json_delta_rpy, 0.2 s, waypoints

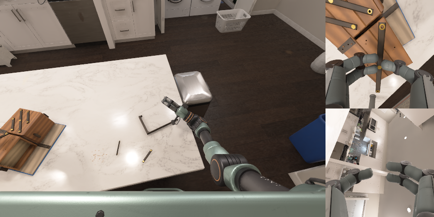R 587 1 187, 49 82 31, -57 3 82, 22, tips 0 -20 130, 12 19 131, -12 19 131. L 352 758 182, -1 3 -100, -79 -61 -1, 5, tips 0 11 129, 12 -10 130, -12 -11 131. Base. Head 0 56. Camera 124 3 785, 56 0 -83, 0 -100 0

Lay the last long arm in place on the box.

{"right": {"position": {"x": 0.6, "y": -0.9, "z": -0.5}, "thumb": {"thumb_x": 0.0, "thumb_y": -0.5, "thumb_z": 0.7}, "index": {"index_x": 0.0, "index_y": 0.1, "index_z": -0.1}, "middle": {"middle_x": 0.0, "middle_y": 0.1, "middle_z": -0.1}}, "left": {"position": {"x": -5.2, "y": 3.1, "z": -23.9}, "rotation": {"roll": 0.4, "pitch": 0.4, "yaw": 0.9}, "grip": 0.00, "thumb": {"thumb_x": 0.0, "thumb_y": -2.6, "thumb_z": -2.2}, "index": {"index_x": 0.0, "index_y": 2.9, "index_z": -0.9}, "middle": {"middle_x": 0.0, "middle_y": 1.6, "middle_z": -1.2}}, "base": {"forward": 0.2, "left": -0.7, "turn_left": 0.0}, "head": {"pan": 0.0, "tilt": 0.1}}
